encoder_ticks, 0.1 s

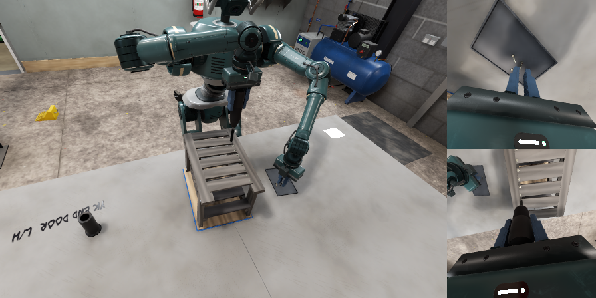R joints 111 34 -85 105 -69 101 -106, 402 -111 365, 1 0 -100, 0 -100 0, 37. L joints 92 9 -132 66 -68 54 157, 538 94 31, 1 1 -100, 95 31 1, 12. Torso joints 396. Base. Camera 914 -435 735, -63 36 -69, 41 90 10
3308,2435,1080,3240,1262,3199,838,37,3097,2154,545,2798,1274,2660,3833,12,396,0,0,2048

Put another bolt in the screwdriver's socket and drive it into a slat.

3305,2436,1078,3241,1261,3197,837,0,3097,2154,546,2797,1275,2661,3832,12,396,0,0,2048
